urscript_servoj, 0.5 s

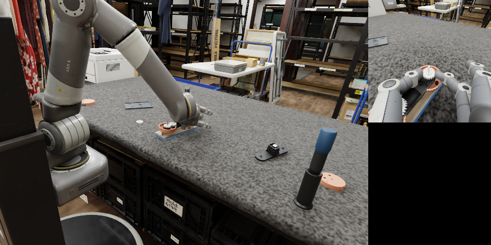R joints 78 10 32 133 61 65 -61, 529 -156 57, 78 43 -47, 48 -88 -1, 26, tips 0 -28 175, 30 94 177, 0 21 176, -30 95 176. Torso joints 464. Base. Camera -236 -680 427, 75 53 -40, 60 -80 7
servoj([1.3582, 0.1714, 0.5672, 2.3167, 1.0713, 1.1268, -1.0699])
rq_move(212)
set_thumb([0.000, -0.028, 0.175])
set_index([0.030, 0.094, 0.177])
set_middle([0.000, 0.021, 0.176])
set_ring([-0.030, 0.095, 0.176])
set_torso([0.464])
set_base([0.000, 0.000, 0.0000])

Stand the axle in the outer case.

servoj([1.3573, 0.1739, 0.5672, 2.3173, 1.0714, 1.1257, -1.0701])
rq_move(202)
set_thumb([0.000, -0.031, 0.175])
set_middle([0.000, 0.025, 0.177])
set_ring([-0.030, 0.094, 0.176])
